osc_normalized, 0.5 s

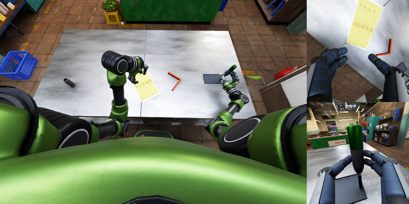R 633 -550 884, 98 -18 -1, -18 -98 0, 23, tips 0 -21 145, 12 20 146, -12 19 146. L 448 102 1045, 17 -3 -99, 70 -70 14, 50, tips 0 34 145, 12 -33 146, -12 -32 146. Base. Camera 89 1 1577, 36 2 -93, 6 -100 0

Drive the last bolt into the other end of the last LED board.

[0.003, 0.016, 0.001, 0.003, -0.009, -0.423, 0.87, 0.000, 0.000, 0.000, 0.000, 0.000, 0.000, 0.000, 0.000, 0.000, -0.001, 0.002, 0.000, 0.000, 0.000, 0.000, 0.21, 0.000, 0.000, 0.000, 0.000, 0.000, 0.000, 0.000, 0.000, 0.000, 0.000, 0.000, 0.000]
